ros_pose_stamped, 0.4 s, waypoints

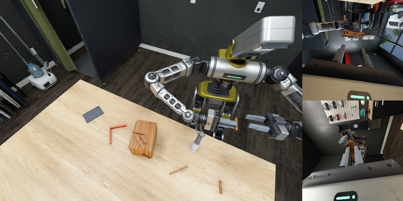R 414 -13 378, 6 99 9, 9 9 -99, 13. L 404 46 416, 1 -100 2, 98 1 19, 44. Base. Camera 837 -275 1000, -59 -19 -78, -26 96 -3
right_pose: {position: {x: 0.4136, y: -0.0127, z: 0.3779}, orientation: {x: -0.674, y: -0.008, z: -0.053, w: 0.737}}
right_gripper: {position: 0.0128}
left_pose: {position: {x: 0.4041, y: 0.0459, z: 0.4164}, orientation: {x: 0.540, y: 0.446, z: -0.451, w: 0.553}}
left_gripper: {position: 0.0437}
base: {forward: 0.0000, left: 0.0000, turn_left: 0.000}

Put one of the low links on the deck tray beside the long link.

right_pose: {position: {x: 0.4084, y: -0.0108, z: 0.3706}, orientation: {x: -0.703, y: -0.059, z: -0.064, w: 0.706}}
right_gripper: {position: 0.0001}
left_pose: {position: {x: 0.4032, y: 0.0327, z: 0.4157}, orientation: {x: 0.541, y: 0.454, z: -0.457, w: 0.541}}
